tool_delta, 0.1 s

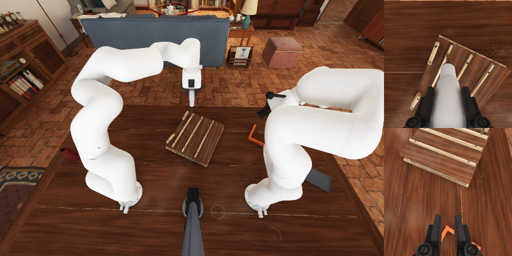R 370 549 492, -64 77 2, 3 0 100, 17. L -1 543 644, 0 100 0, 100 0 -3, 34. Camera 799, 0 81 59, 100 0 0

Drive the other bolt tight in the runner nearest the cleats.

R500500500 L499500505500499500466
